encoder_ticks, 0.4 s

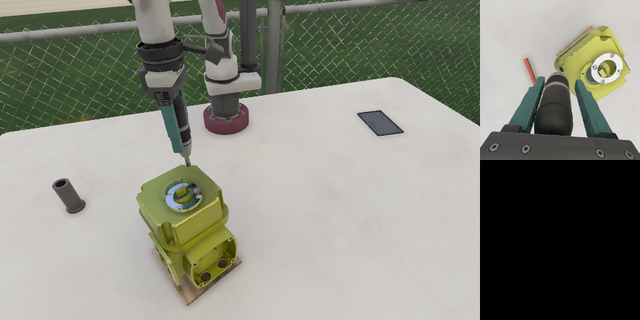R joints 20 30 73 -27 92 60, 433 -151 264, 3 1 -100, 95 -30 2, 48. Camera 866 -125 561, -74 15 -65, 22 97 -4
2272,2384,2874,1746,3089,2733,48

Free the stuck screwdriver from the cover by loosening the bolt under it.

2281,2365,2909,1776,3055,2733,8
